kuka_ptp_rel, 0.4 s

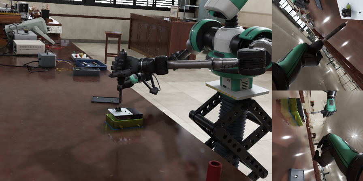R joints 12 54 -28 115 -27 -9 32, 562 -183 90, 86 -1 -51, 32 79 52, 2, tips 18 34 107, 18 59 108, 6 43 74, -10 40 66, -21 39 59. L joints 98 49 -98 93 1 -1 -6, 703 103 248, 99 -10 -10, 11 98 14, 0, tips 35 -64 103, 20 -39 66, 5 -38 66, -10 -34 61, -22 -33 59. Torso joints 211. Base. Camera 1106 1400 540, -37 -89 -26, -93 36 8

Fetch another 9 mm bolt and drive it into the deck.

R: PTP_REL {A1 0.23, A2 -2.48, A3 0.82, A4 0.76, A5 5.95, A6 -11.93, A7 3.31}
L: PTP_REL {A1 -7.14, A2 -0.60, A3 5.08, A4 -1.67, A5 -2.46, A6 0.50, A7 -1.96}
L: SET_little({little_x 0.8, little_y -1.0, little_z -0.8})
